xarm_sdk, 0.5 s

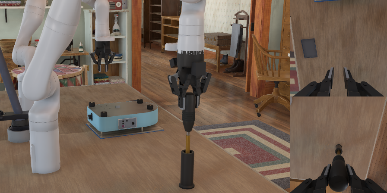R 445 -600 267, 0 0 -100, 99 14 0, 37. L 437 405 201, 0 0 -100, -100 -1 0, 24. Camera -65 -1671 565, 32 92 -24, 94 -33 1
right.set_servo_cartesian([445.3, -599.7, 267.0, -180.0, -0.1, 98.0])
right.set_gripper_position(371)
left.set_servo_cartesian([436.6, 405.1, 201.4, -179.9, 0.1, -89.5])
left.set_gripper_position(240)

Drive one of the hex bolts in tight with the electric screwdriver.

right.set_servo_cartesian([451.2, -553.6, 321.8, -180.0, -0.1, 98.0])
right.set_gripper_position(273)
